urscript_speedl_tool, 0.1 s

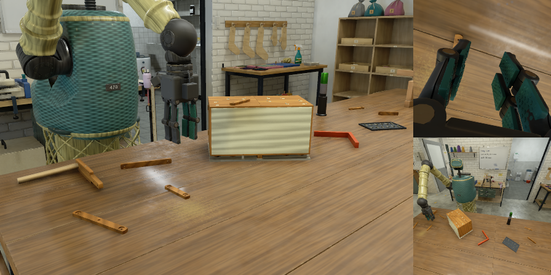R -67 250 879, -1 100 1, 75 0 66, 40. Base. Camera 387, 0 29 96, 100 1 0

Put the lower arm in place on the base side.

speedl(in_tool([-0.086, -0.101, 0.163, -0.02, -0.01, -0.03]), a=5)
rq_move(170)
set_base([0.000, 0.000, 0.00])
